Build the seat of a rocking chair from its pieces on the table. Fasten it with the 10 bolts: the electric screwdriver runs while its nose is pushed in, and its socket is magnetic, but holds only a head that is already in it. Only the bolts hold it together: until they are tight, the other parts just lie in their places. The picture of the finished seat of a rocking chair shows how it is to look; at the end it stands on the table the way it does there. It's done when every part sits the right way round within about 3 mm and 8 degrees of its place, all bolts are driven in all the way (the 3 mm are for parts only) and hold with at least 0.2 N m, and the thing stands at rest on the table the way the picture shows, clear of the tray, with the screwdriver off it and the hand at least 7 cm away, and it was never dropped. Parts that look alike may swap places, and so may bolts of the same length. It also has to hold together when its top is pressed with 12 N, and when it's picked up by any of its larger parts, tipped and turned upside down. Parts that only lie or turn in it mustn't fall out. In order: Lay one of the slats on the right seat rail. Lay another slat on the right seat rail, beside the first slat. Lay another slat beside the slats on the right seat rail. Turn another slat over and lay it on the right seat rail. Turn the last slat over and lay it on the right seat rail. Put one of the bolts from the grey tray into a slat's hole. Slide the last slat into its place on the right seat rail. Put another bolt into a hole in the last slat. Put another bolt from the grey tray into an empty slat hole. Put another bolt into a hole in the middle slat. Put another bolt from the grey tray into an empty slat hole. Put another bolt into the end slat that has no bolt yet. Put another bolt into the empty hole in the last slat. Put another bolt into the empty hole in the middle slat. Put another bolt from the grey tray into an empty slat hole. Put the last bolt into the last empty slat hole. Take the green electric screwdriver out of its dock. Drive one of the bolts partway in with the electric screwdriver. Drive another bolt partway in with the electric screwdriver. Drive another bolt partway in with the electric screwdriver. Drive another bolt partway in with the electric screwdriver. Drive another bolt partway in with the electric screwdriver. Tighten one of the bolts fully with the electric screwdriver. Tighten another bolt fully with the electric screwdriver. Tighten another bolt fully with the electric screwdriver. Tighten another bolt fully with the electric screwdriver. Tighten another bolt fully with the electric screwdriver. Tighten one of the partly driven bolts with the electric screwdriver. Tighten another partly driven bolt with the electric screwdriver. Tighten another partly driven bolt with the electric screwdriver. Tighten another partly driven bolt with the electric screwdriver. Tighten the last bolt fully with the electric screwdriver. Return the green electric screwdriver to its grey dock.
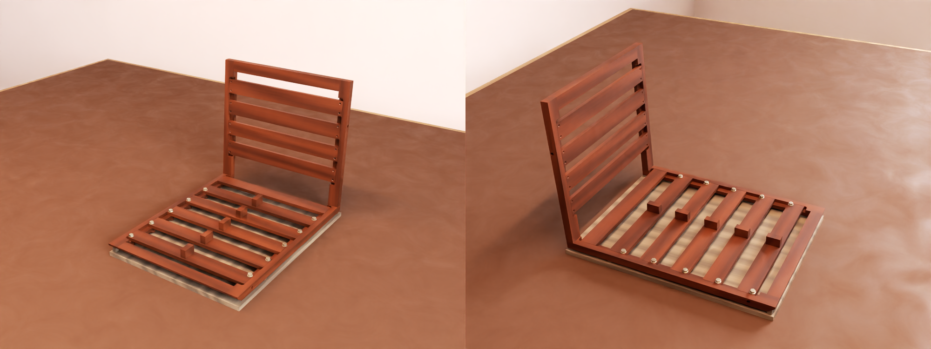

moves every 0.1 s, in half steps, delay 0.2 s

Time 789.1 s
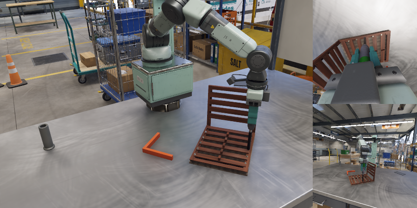C527 R579628460500600500460500409030e518529498

R498500499
R498498499
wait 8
R500502500
R500508500
R500510500
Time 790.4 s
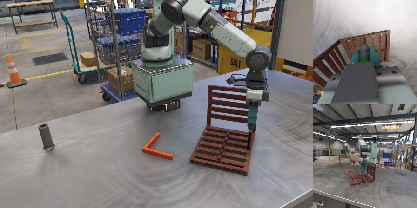C527 R579628460501600500460500409030e517529498

R500510500
hold
hold
hold
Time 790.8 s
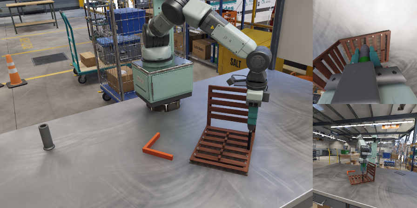C527 R579628460501600500460500408030e517530498

hold
hold
hold
hold
